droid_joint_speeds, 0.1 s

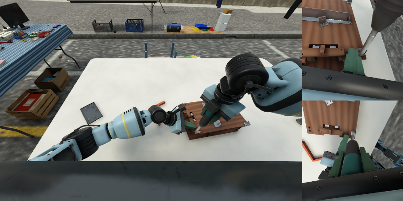R joints 92 53 -67 130 -93 103 -46, 369 -222 236, 0 0 -100, -87 -50 0, 33. L joints 63 6 -73 84 80 -39 137, 393 -209 96, -8 -88 -46, -100 9 0, 0. Torso joints 458. Base. Camera 158 0 607, 62 0 -78, 0 -100 0

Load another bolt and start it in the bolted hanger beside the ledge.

[0.02, 0.00, 0.02, 0.00, 0.04, 0.02, 0.01, 0.99, -0.02, 0.00, 0.00, -0.01, 0.01, 0.01, -0.02, 0.98, 0.000, 0.000, 0.000, 0.00]
